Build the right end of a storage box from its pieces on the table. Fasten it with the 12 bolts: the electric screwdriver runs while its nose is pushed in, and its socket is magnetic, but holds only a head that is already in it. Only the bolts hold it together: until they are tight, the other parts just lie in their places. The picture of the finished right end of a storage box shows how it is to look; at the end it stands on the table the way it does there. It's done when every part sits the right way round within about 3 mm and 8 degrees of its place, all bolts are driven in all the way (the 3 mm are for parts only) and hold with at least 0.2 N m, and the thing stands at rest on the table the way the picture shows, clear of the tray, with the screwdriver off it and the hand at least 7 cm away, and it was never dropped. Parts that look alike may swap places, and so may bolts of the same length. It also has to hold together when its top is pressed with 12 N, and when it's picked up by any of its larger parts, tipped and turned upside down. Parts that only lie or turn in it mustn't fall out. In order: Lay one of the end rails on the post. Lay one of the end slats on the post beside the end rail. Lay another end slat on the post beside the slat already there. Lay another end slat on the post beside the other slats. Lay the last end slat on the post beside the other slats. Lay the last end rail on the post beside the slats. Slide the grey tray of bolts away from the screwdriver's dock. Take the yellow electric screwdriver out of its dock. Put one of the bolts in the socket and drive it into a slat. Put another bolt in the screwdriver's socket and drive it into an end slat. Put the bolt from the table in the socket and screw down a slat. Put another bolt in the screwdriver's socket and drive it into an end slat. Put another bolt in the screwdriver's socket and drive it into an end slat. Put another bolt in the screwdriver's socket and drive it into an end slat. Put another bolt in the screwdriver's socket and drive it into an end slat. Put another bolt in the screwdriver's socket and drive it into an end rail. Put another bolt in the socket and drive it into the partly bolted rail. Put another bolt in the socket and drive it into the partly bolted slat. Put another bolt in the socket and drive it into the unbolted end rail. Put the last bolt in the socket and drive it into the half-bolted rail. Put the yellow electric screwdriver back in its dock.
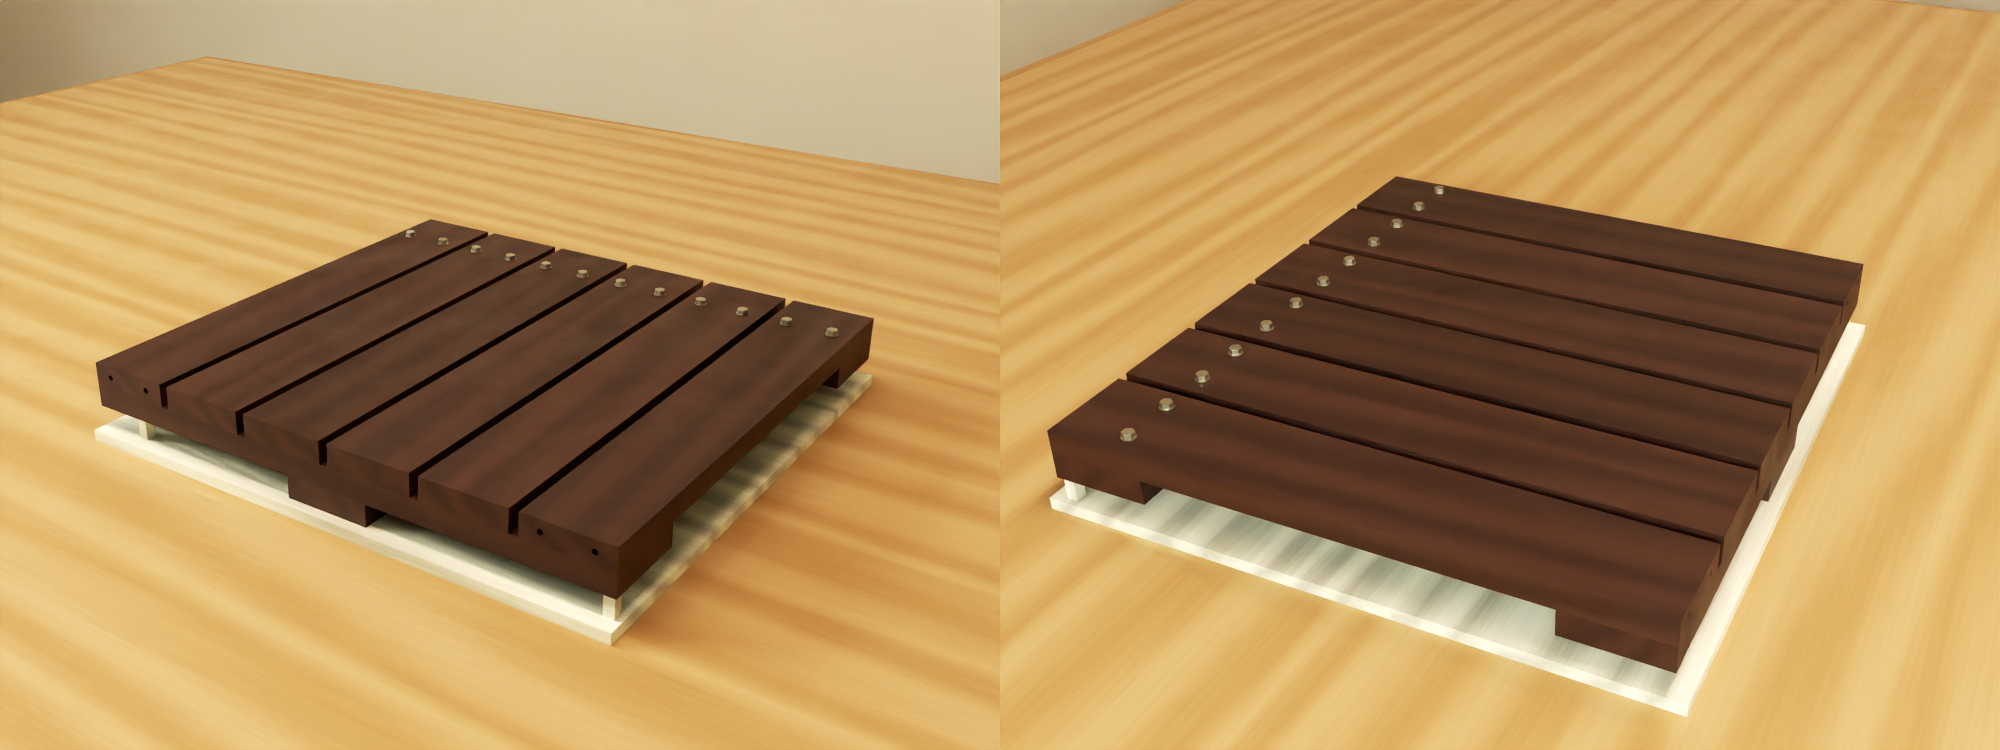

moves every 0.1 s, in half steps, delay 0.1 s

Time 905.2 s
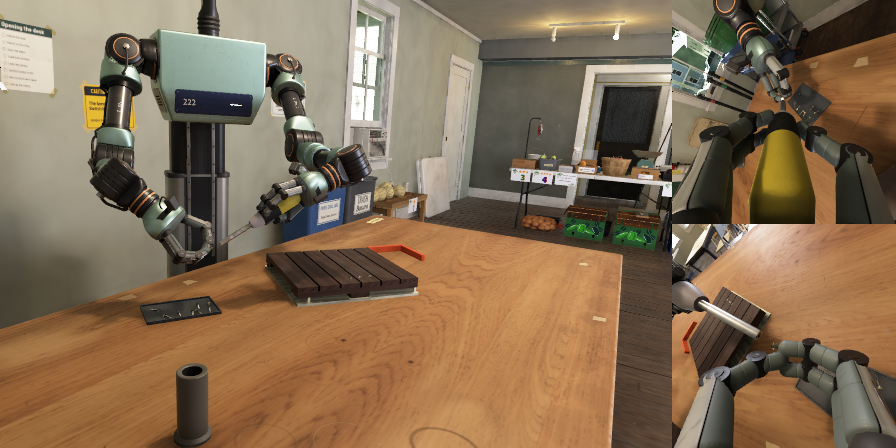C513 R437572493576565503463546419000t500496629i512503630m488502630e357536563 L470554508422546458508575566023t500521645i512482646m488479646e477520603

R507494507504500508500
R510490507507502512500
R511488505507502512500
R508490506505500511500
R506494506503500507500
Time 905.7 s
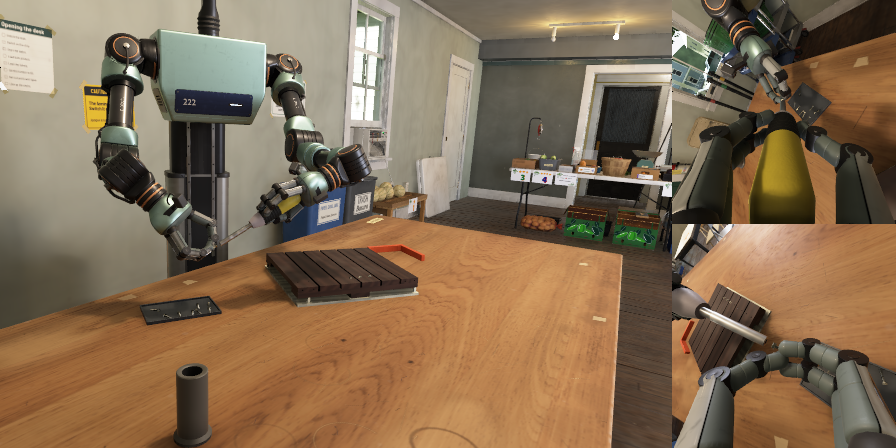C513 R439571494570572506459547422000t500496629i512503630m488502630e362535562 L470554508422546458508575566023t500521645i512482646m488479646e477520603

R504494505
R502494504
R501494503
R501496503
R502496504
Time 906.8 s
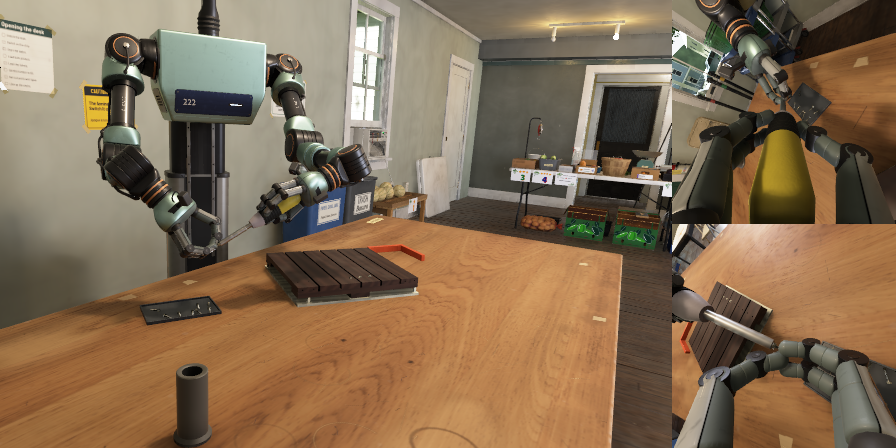C513 R440571495569572506458547422000t500496629i512503630m488502630e363535563 L470554508422546458508575566023t500521645i512482646m488479646e477520603

R502496501497498508500
R501498503486504510500
R499496502482502512500
R499494502492492519500 L498496503
R500490500496490521500
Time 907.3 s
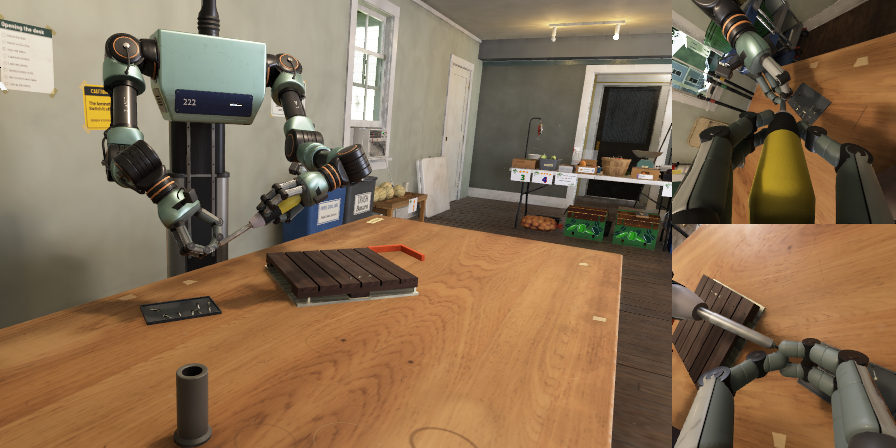C513 R440571495562579501455537419000t500496629i512503630m488502630e365536564 L470554508422546458508575566023t500521645i512482646m488479646e477520603

R500492500488498514500
R499496502484504509500
R498494503493500507500
R498494503498498506500
hold
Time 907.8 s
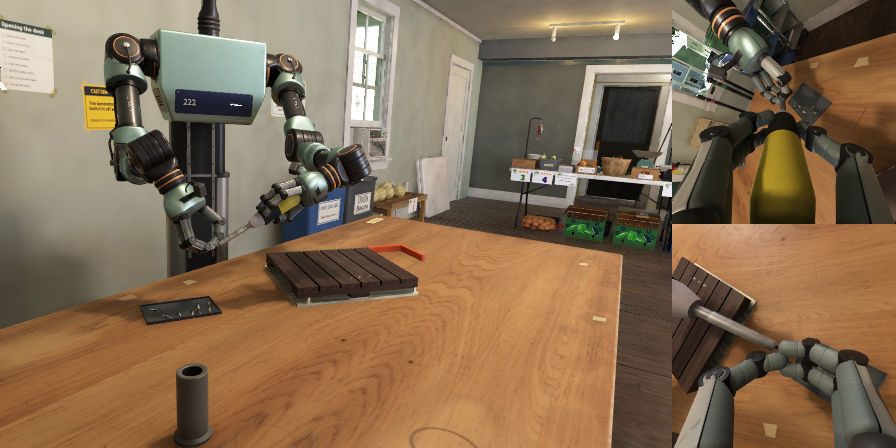C513 R440570494552585497454526415000t500496629i512503630m488502630e370535565 L470554508422546458508575566023t500521645i512482646m488479646e477520603

hold
hold
L499496504
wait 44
R499496504
R499498504m500498498
R502498504t500500498i500500498m500501499
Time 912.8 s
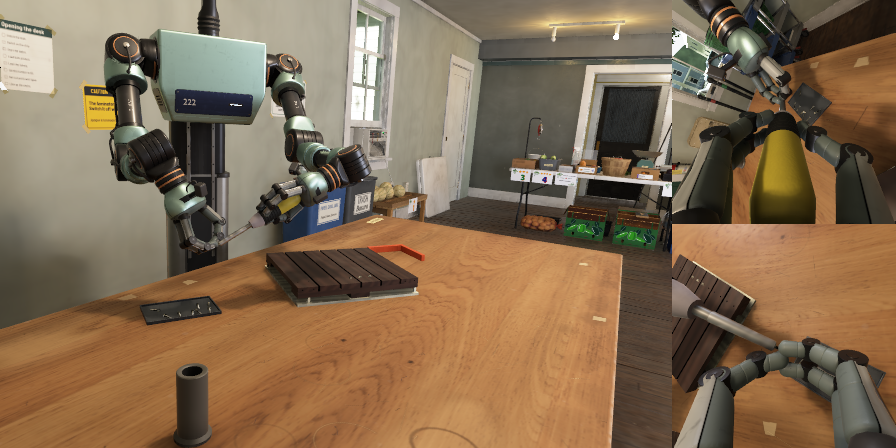C513 R440570494552586497453525415000t500496629i512503630m488502630e370535565 L470554508422546458508575566023t500521645i512482646m488479646e477520603

Rt500494500i500506500m500507500
Rt500490501i500510501m500510501
Rt500490502i500510501m500509501
Rt500492501m500506501
Ri500503500
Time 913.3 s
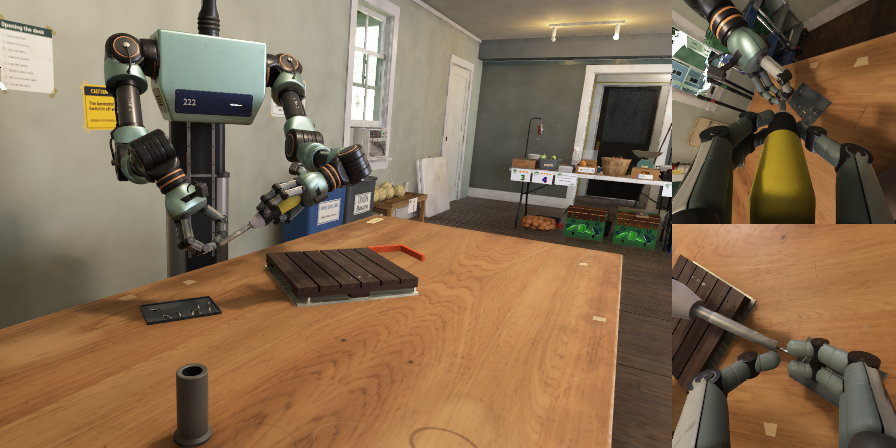C513 R440570494552585497453525415010t500486630i512513631m488512630e371535565 L470554508422546458508575566023t500521645i512482646m488479646e477520603

Rt500499500
Rt500501500
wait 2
R498496503
R495492504 L501496503m500517494
R491484503 L506494506499502497500
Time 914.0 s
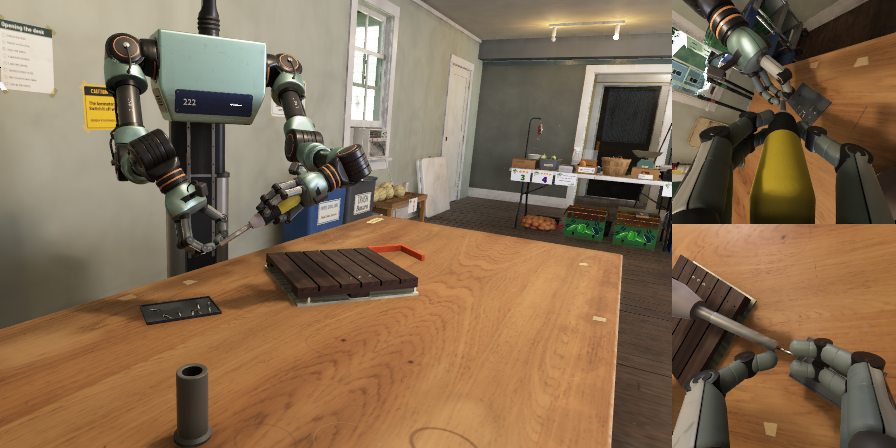C513 R440569494552585497453525415011t500485630i512514631m488513631e371535565 L470554508422546458508575566023t500521645i512482646m488479646e477520603

R486480503499498502500 L516494508501502491500
R482478502495490504500 L539492517501504481500
R479484503488480507500t500501500i500499500 L562492527499508468500
R481500499478464512500t500504498i500497499m500497499 L582492535501514460500
R486520496467446517500t500508496i500494497m500494497 L592492539502516453500
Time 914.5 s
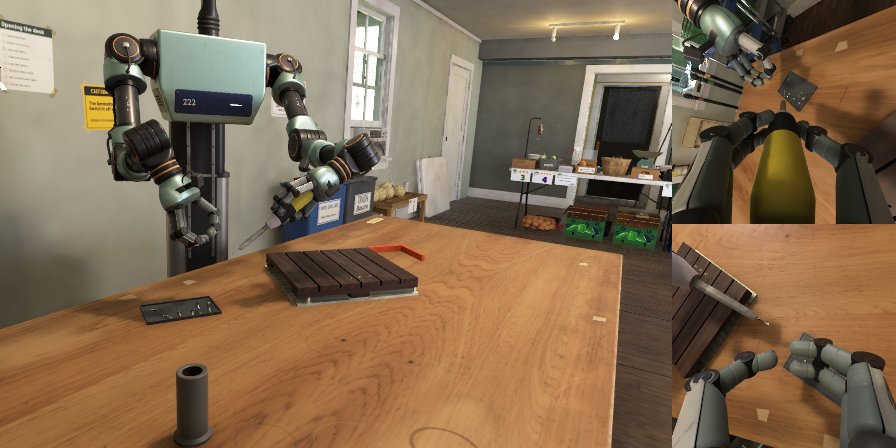C513 R435566494548588497465515408010t500486630i512513631m488513631e369535564 L482553512431562463528571565023t500521645i512482646m488479646e481519603

R488536492461432522500t500511493i500491495m500491495 L597492543504518450500
R489544491459424526500t500509495i500492496m500492496 L594494543504520450500
R491544492462422528500t500505498i500495498m500495498 L595492542506522451500
R493544493465422527500t500493505i500505504m500505504 L595492542508522452500
R493542493471424526500 L587496536509520458500
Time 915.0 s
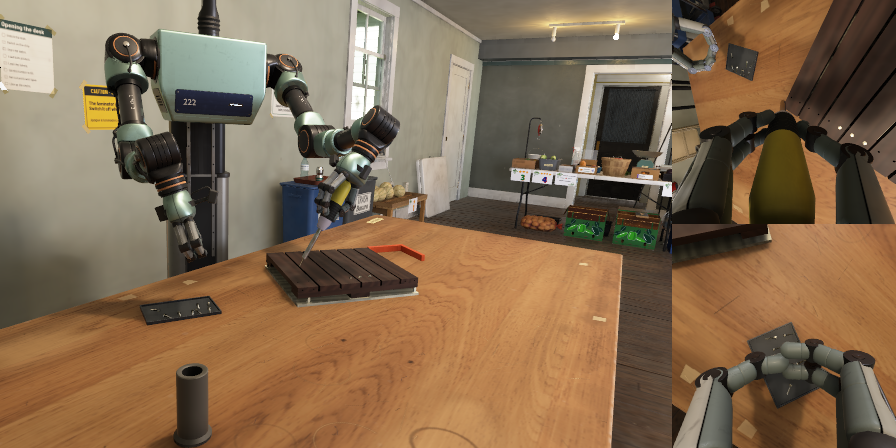C513 R432578492530595492532482407000t500495625i512506627m488505627e375532563 L508551522459588476566547559023t500521645i512482646m488479646e488515603

R492544494473422526500i500505503 L575500531510518463500
R492542494476422525500 L548508522508512474500t500479492
R492540494482426524500 L519514511504506486500
R492528497488444518500 L502516504502504494500
R494516498492466512500 L497510501
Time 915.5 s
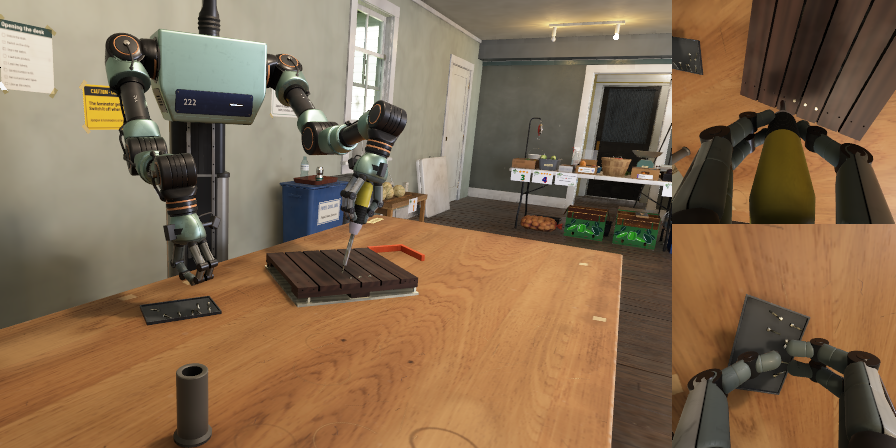C513 R430589489516598490583481447005t500488629i512510630m488510631e379530562 L520553526475596484579529554023t500521645i512482646m488479646e490514603

R496506499496484507500 L496504502t500479491
hold
hold
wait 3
R498498503
hold
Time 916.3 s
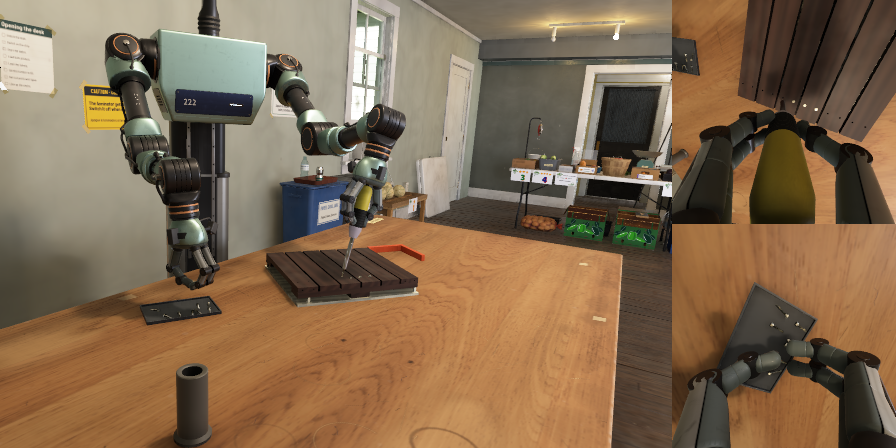C513 R429591489513598489589483457005t500488629i512510630m488510631e381529561 L520555526475596485579529554023t500521645i512482646m488479646e489514603

hold
hold
hold
hold
hold
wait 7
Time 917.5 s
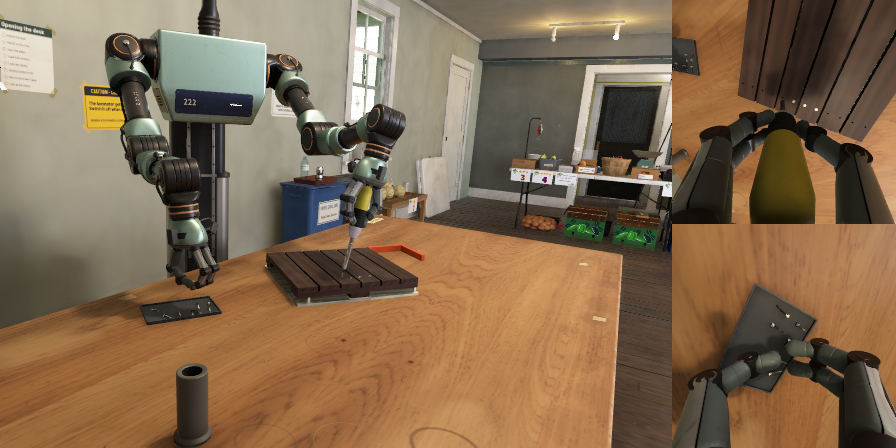C513 R429591489513598489589483457005t500488629i512510630m488510631e381529561 L520555526475596485579529554023t500521645i512482646m488479646e489514603

hold
hold
hold
Li500515495
hold
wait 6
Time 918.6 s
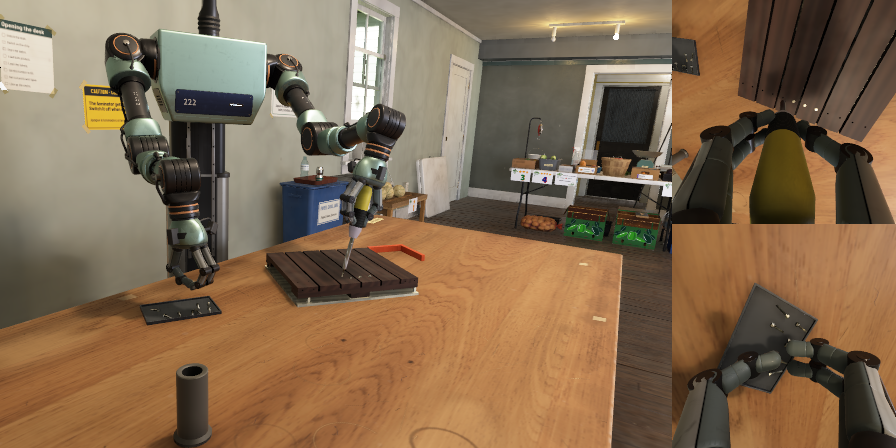C513 R429591489513598489589483457005t500488629i512510630m488510631e381529561 L520555526475596485579529554023t500521645i512482646m488479646e489514603

hold
hold
hold
hold
hold
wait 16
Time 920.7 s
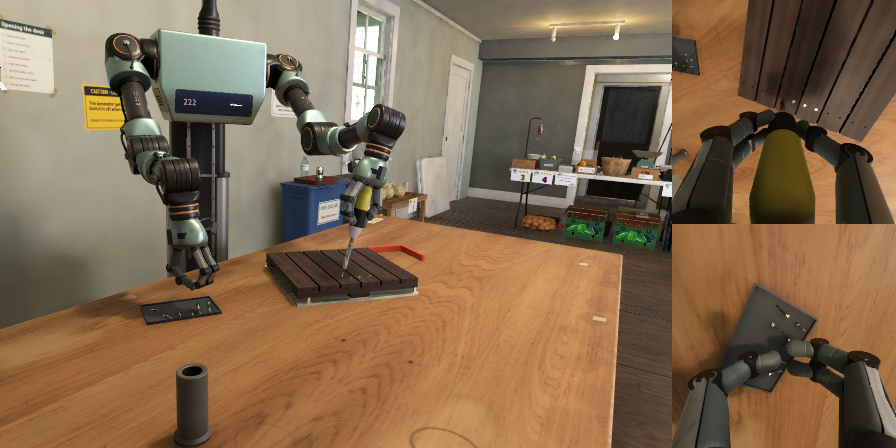C513 R429591489513598489589483457005t500488629i512510630m488510631e381529561 L520555526475596485579529554023t500521645i512482646m488479646e489514603

hold
hold
hold
hold
hold
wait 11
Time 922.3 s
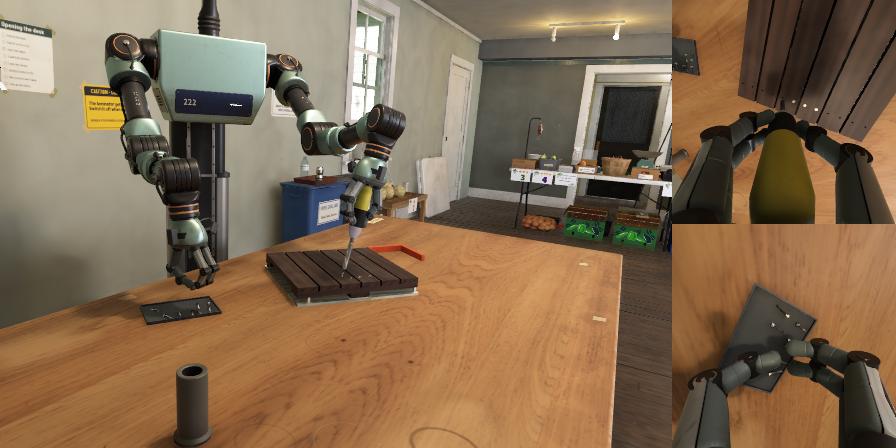C513 R429591489513598489589483457005t500488629i512510630m488510631e381529561 L520555526475596485579529554023t500521645i512482646m488479646e489514603

hold
hold
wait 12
R499500502
R499514504498508499500 L495498504
R501528510498516499500 L491502506
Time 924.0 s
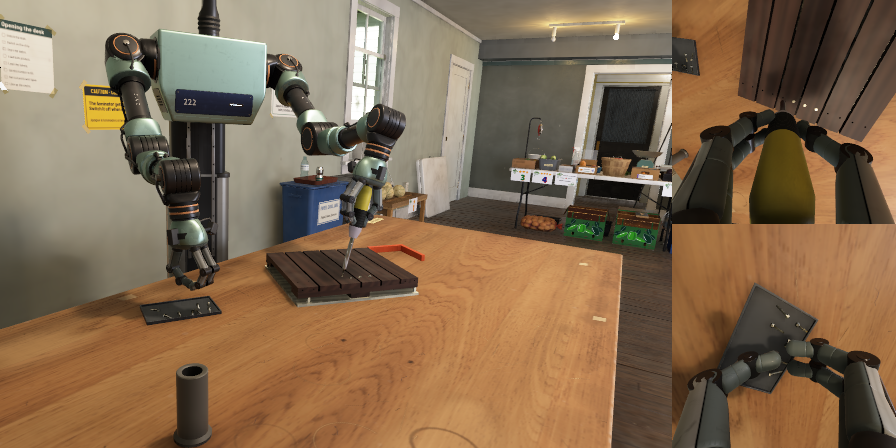C513 R429591489513598489588483456005t500488629i512510630m488510631e381529561 L520555526475596485579529554023t500521645i512482646m488479646e489514603

R501540513500518500500 L491504506
R502542511500516500500 L495502504
R500532507498510499500 L497502501
R498522503
R496514502 L498498503
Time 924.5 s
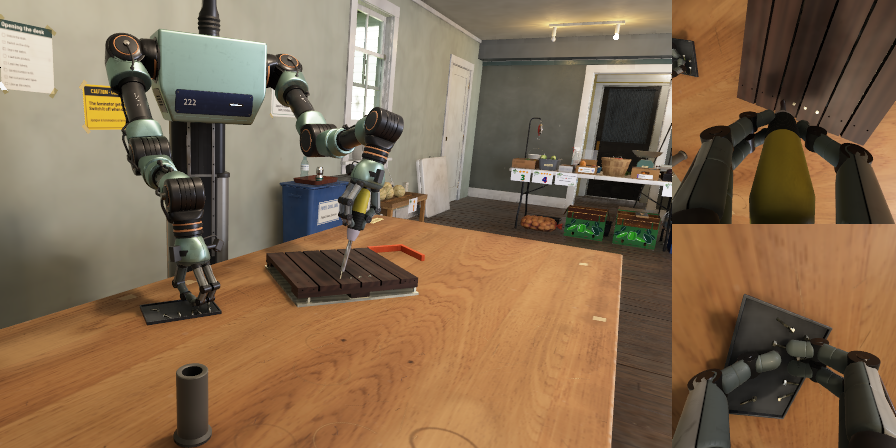C513 R430601491512598487582482445005t500488629i512510630m488510631e381530563 L519557526475596485579529554023t500521645i512482646m488479646e488515603

R499508502 L499496504
R499504502 L501496506
R499504502t500504501i500496500m500496500 L504496505
Rt500505501i500495500m500495500
Rm500495500 L501496503502498497500
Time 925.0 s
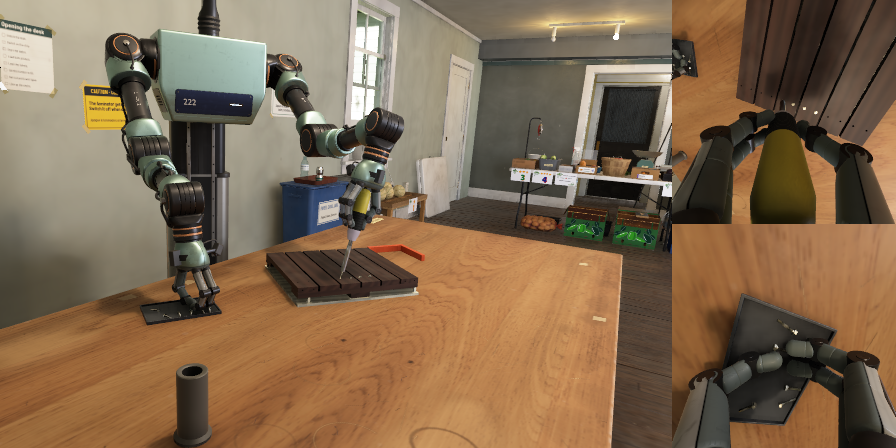C513 R430603491512598486582482445000t500492628i512508631m488508631e381529562 L519557527475596484579529553023t500521645i512482646m488479646e489515604

Rt500503501i500496500m500496500 L494494498506498494500
Rt500501500i500498499m500497499 L486494493509500489500
Rt500505496i500494496m500495496 L480494487509500487500i500515494
Rt500509493i500491494m500492494 L478494486510500485500
Rt500510493i500490494m500492494 L477494484512500486500
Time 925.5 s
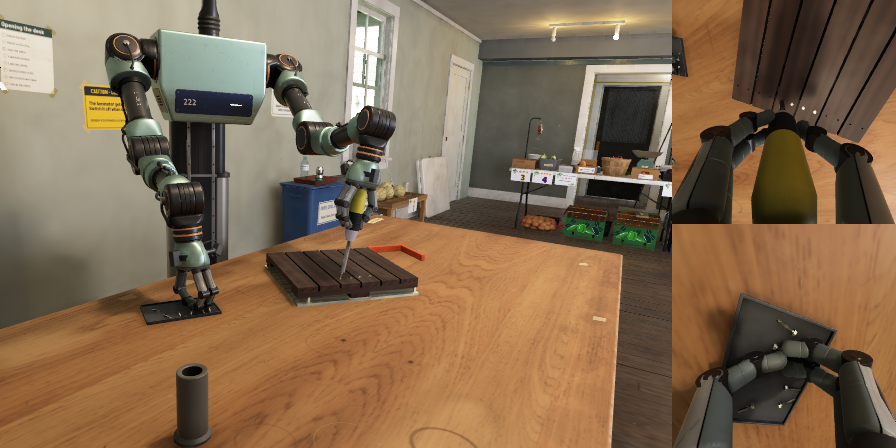C513 R430603491512598486582482445000t500494628i512506630m488504629e381529562 L517556525483598490581520556023t500521645i512482646m488479646e485514601

R499500502m500492496 L477494484512500486500
R501494503t500508495i500493497m500495497 L478494486512500486500
R499486504t500505497i500495498m500498499 L482494488509500487500
R498472503t500504498i500496499m500499500 L486494493506500492500
R499458502 L491494499
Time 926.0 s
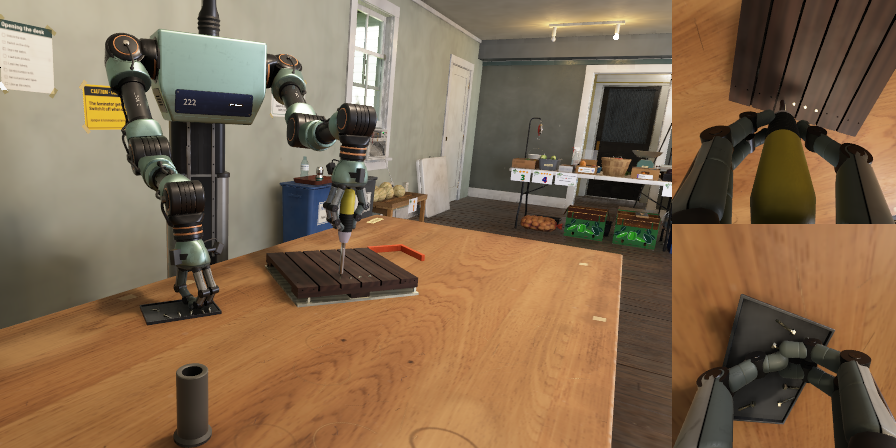C513 R430601491512598486582482445000t500495628i512504629m488502629e381530563 L511556520495600500582504557023t500521645i512482646m488479646e478509593

R499452502t500505497i500495498m500497498 L496494502501500498500
R499456502t500506497m500496498
R499472502t500506496 L498496503
Ri500494497
Rt500506496i500495497
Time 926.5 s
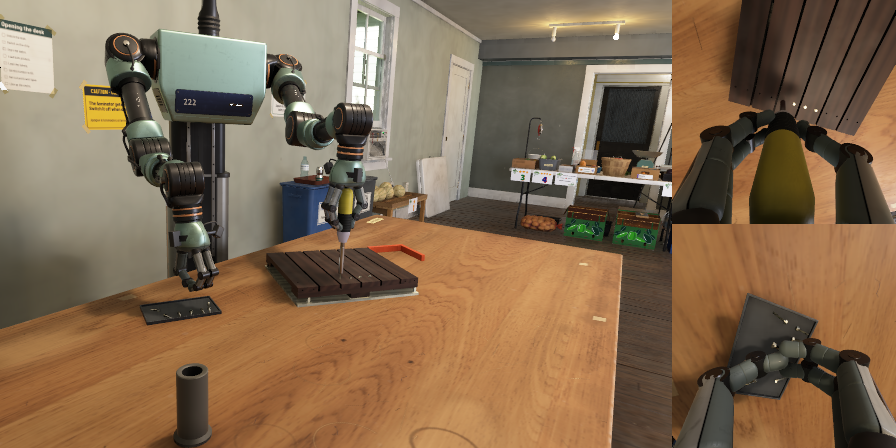C513 R430593491512598486582482445000t500495628i512504630m488502629e381530564 L511556520496600501582503557023t500521645i512482646m488479646e478508593

Ri500494497
hold
Rm500495498
Rt500507496
hold
Rt500506496i500495497m500497497
Rt500505497i500496498m500498498
hold
Rt500506496i500495497m500496498
hold
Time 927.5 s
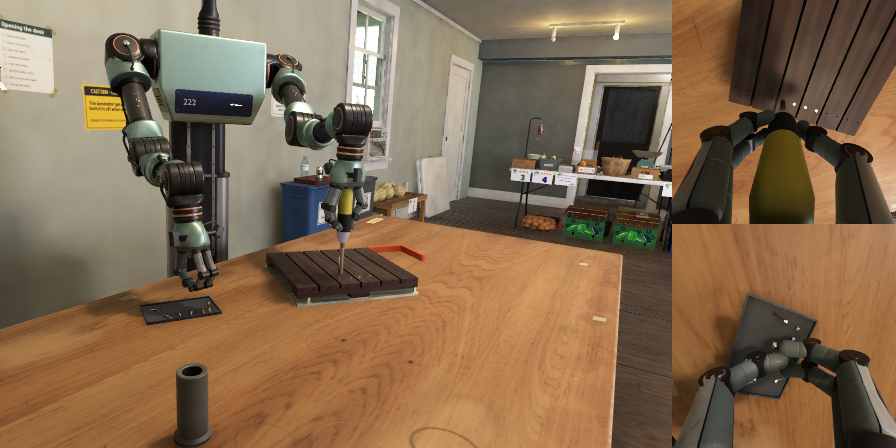C513 R430593491512598486582482445000t500496629i512504630m488502630e381530564 L511556520496600501582503557023t500521645i512482646m488479646e478508593

hold
Rt500505496m500497498
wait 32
Lt500482493i500512496m500514495
L499498502t500486495i500509497m500510497
Lt500489496i500507498m500508497
L498498503t500491497i500505498m500507498
L498500503498500499500t500493498i500504499m500506498
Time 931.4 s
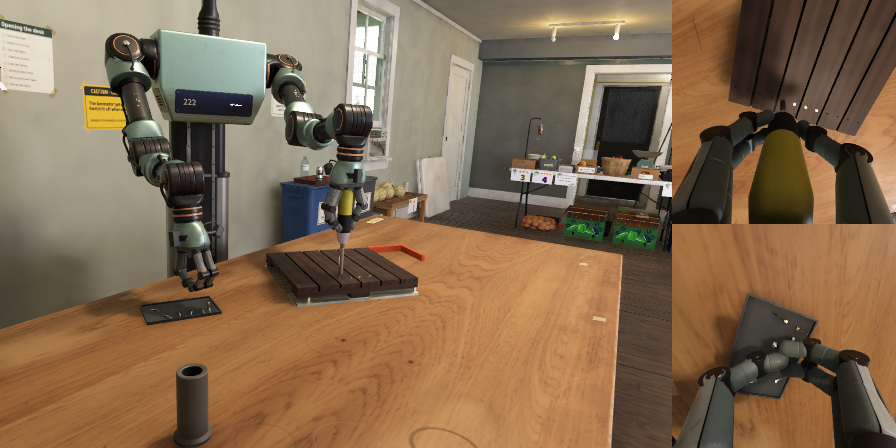C513 R430593491512598486582482445000t500496629i512504630m488502630e381530564 L511556520496600501582503557024t500521645i512481647m488478646e478508593

Lt500494499m500505499
L498498503t500495499i500504499
L499498502i500503499m500504499
L498500503t500495498m500505498
hold
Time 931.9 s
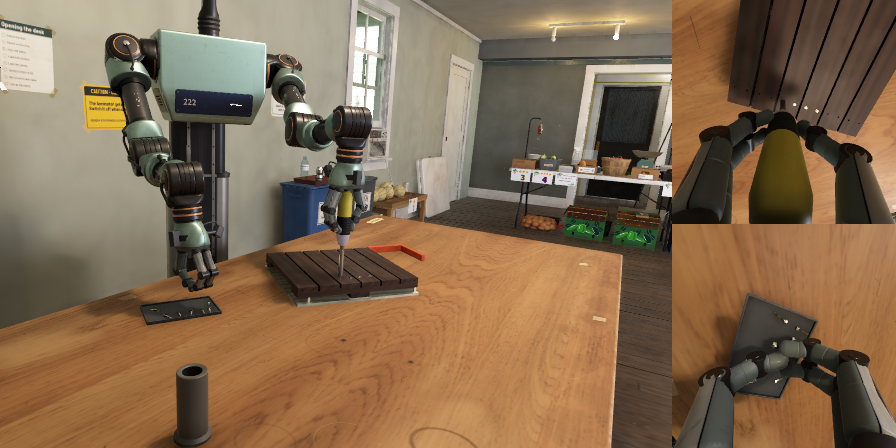C513 R430593491512598486582482445000t500496629i512504630m488502630e381530564 L511557520496600500582503557025t500522646i512481647m488478646e477509593

L499500504t500497499i500502499m500503499
Lt500499500i500501500m500501500
Lt500501500i500499500m500499500
Lt500501500i500499500m500499500
Li500499500m500499500
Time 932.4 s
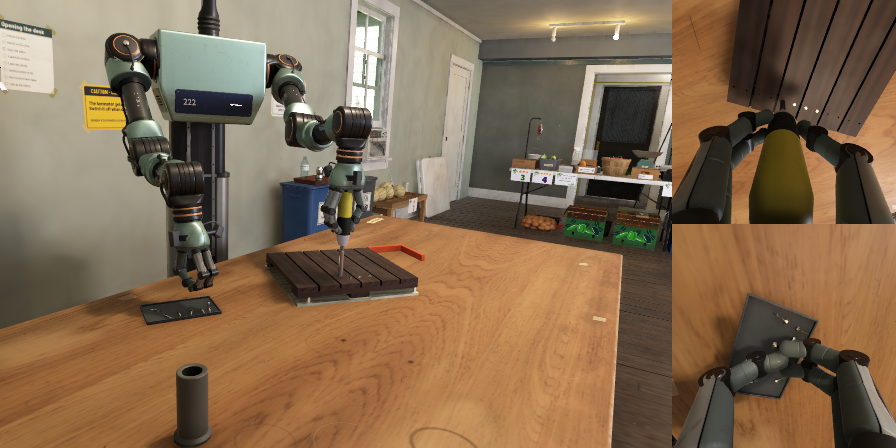C513 R430593491512598486582482445000t500496629i512504630m488502630e381530564 L511557520496600500582503557028t500523646i512480647m488477646e478509594

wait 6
Li500499500
hold
Lt500503500i500496500m500497500
Lt500504500i500497500m500496500
Lt500503500i500498500m500497500
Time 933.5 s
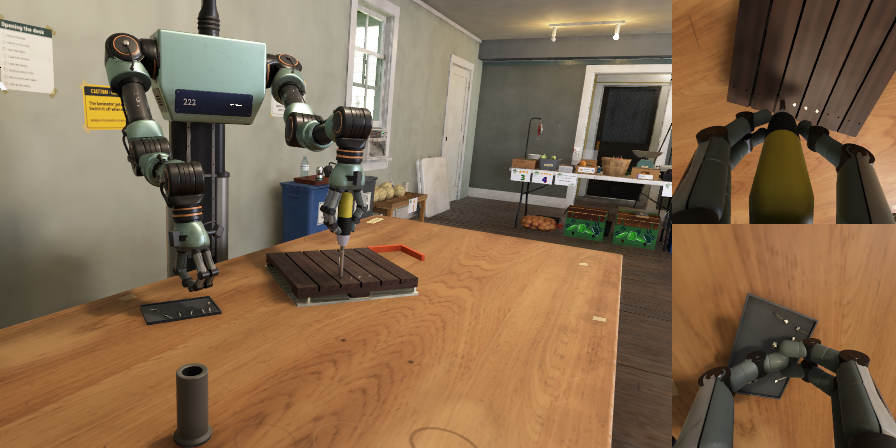C513 R430593491512598486582482445000t500496629i512504630m488502630e381530564 L511557520496600500582503557032t500525646i512477647m488474646e478509594

Lt500501500i500498500m500501500
L499498502498500499500
L498498499494500498500t500499500
L498498499494500498500
hold
hold
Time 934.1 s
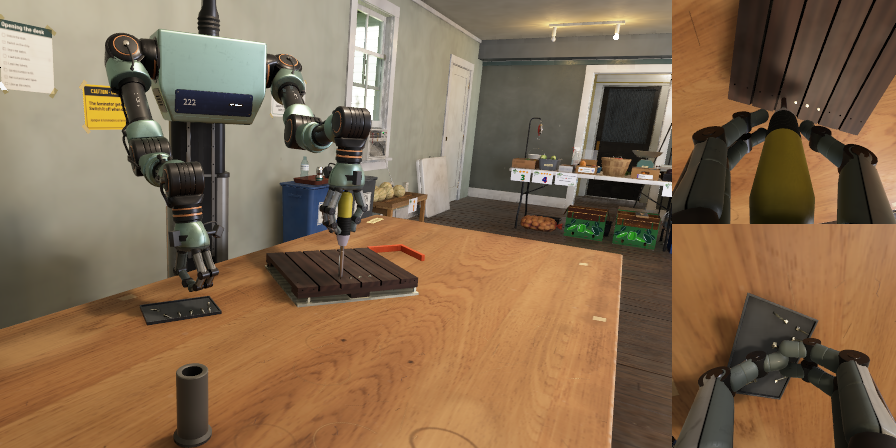C513 R430593491512598486582482445000t500496629i512504630m488502630e381530564 L511557520497600497582504557034t500526646i512475647m488475646e477510594

hold
Lt500494500i500506500m500504501
hold
Lt500494500i500506500m500505500
L499498502t500501499i500501499m500506499
Lt500494498i500505498m500504498
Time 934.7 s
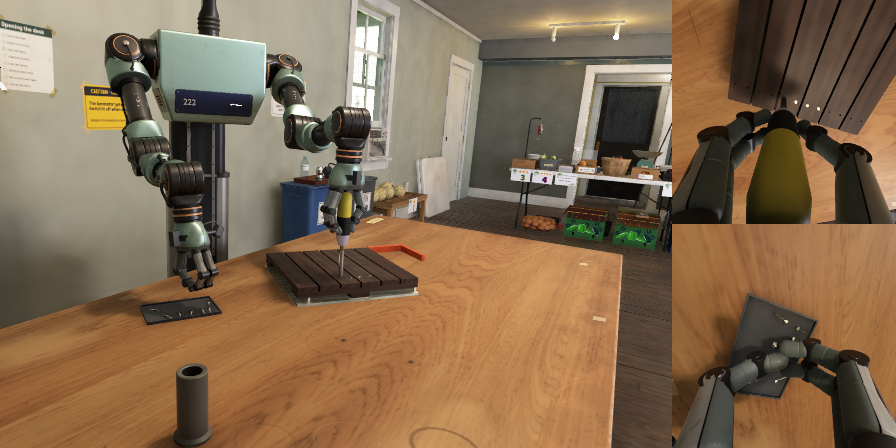C513 R430593491512598486582482445000t500496629i512504630m488502630e381530564 L511557520497600497582504557027t500522646i512478648m488478647e477510594

Lt500485495i500511496m500510497
Lt500477491i500517494m500515495
Lt500475490i500519494m500517494
hold
Lt500477490m500517494
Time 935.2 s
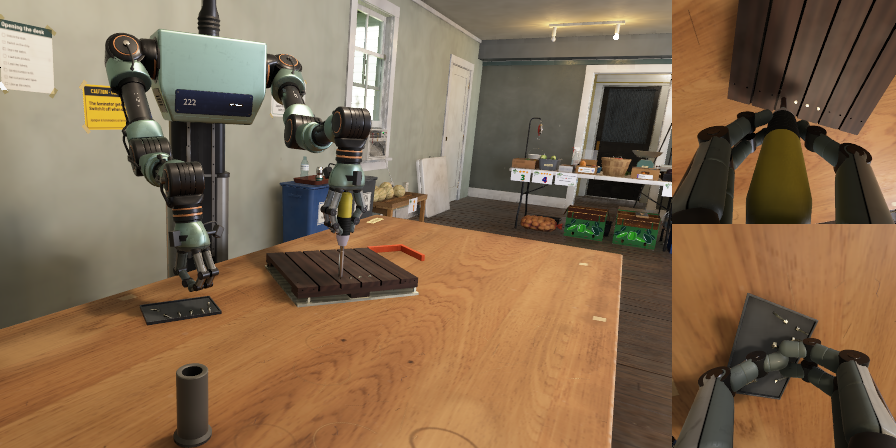C513 R430593491512598486582482445000t500496629i512504630m488502630e381530564 L511557520497600498582504557023t500521645i512480647m488480647e477510594

hold
L499502502i500518493
L499506502
L498512503
L498514503
L499514504
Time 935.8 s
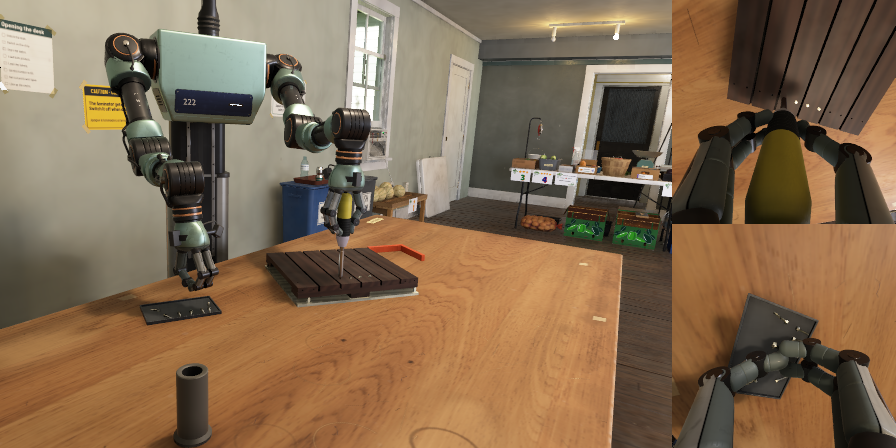C513 R430592491512598486582482445000t500496629i512504630m488502630e381530564 L511558520497600497582504557023t500521645i512480647m488480646e477510594

L499514504
L498514503
L498516503
hold
L499518504
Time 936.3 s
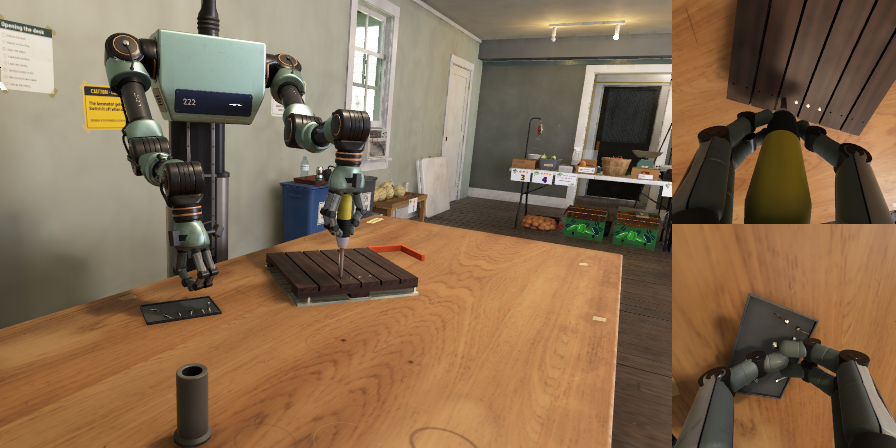C513 R430592491513598486582482446000t500496629i512504630m488502630e381530564 L511559520497600497582504557023t500520645i512480646m488480646e477510594

hold
hold
L498518503
R500498500
hold
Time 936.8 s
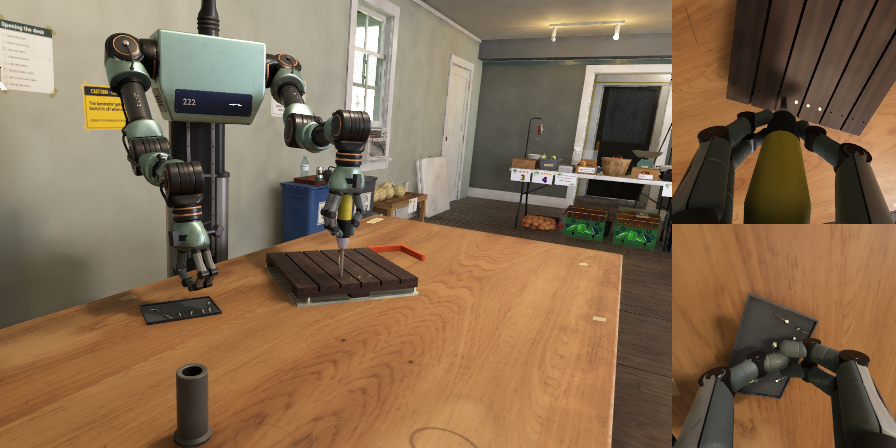C513 R430592491512598486582482445000t500496629i512504630m488502630e381530564 L511559519497600497582504557023t500520645i512480646m488480646e477510594

hold
L498518506
L498518506
L498518506
hold
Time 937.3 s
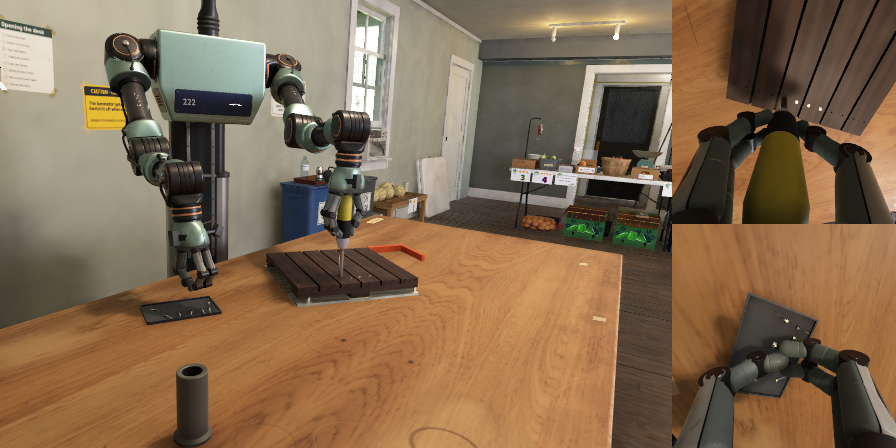C513 R430592491513598486582482445000t500496629i512504630m488502630e381530564 L511559519497600497582504557023t500520645i512480646m488480646e477510594

L498518506
L498520506
hold
Li500517494
hold
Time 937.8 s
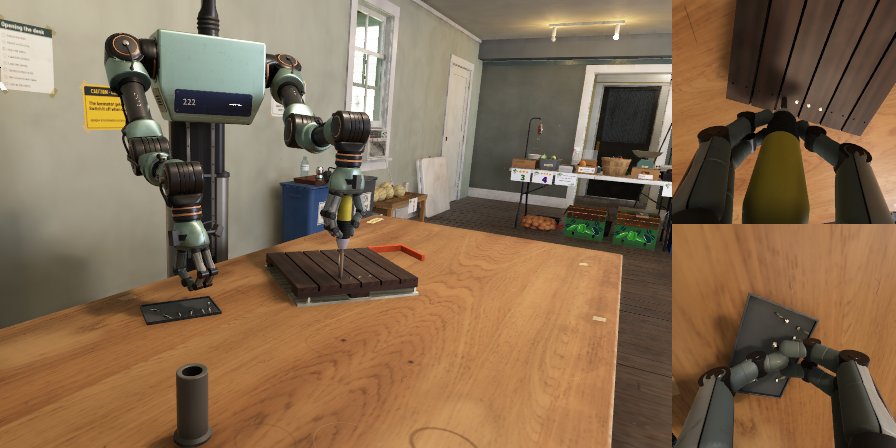C513 R430592491513598486582482445000t500496629i512504630m488502630e381530564 L511560519497600497582504557023t500520645i512480646m488480646e477510594

hold
hold
L498520506
hold
hold
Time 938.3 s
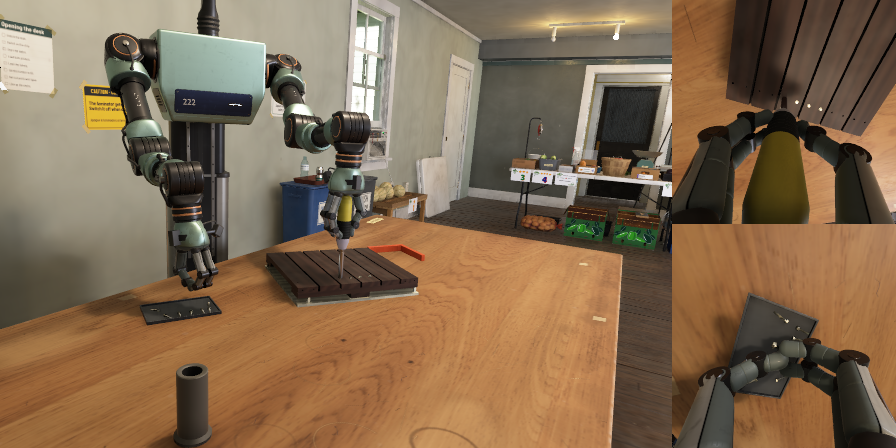C513 R430592491513598486582482445000t500496629i512504630m488502630e381530564 L511560519497600497582504557023t500520645i512480646m488480646e477510594

hold
hold
hold
L498520506
hold
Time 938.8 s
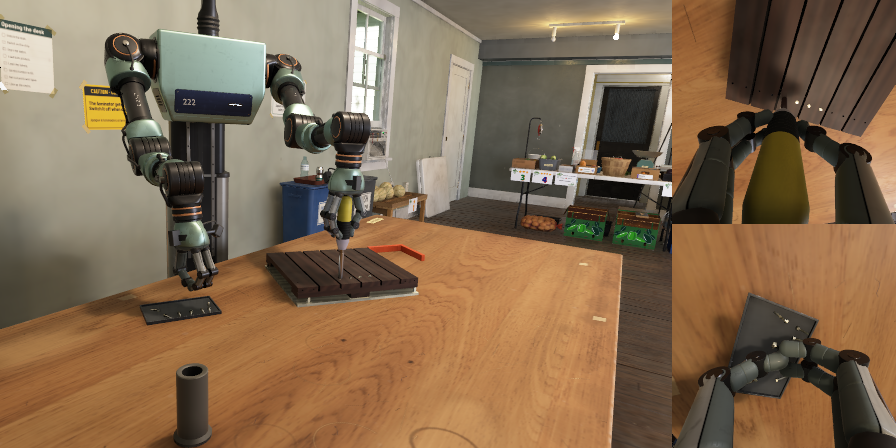C513 R430592491513598486582482445000t500496629i512504630m488502630e381530564 L511560519497600497582504557023t500520645i512480646m488480646e477510594

hold
hold
L498520506
hold
hold
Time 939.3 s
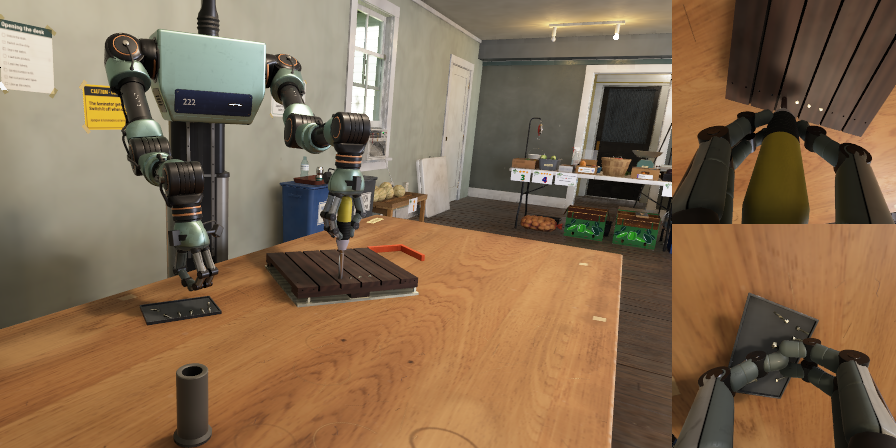C513 R430592491513598486582482445000t500496629i512504630m488502630e381530564 L511560519497600497582504557023t500520645i512480646m488480646e477510594

hold
L498520506
hold
hold
hold
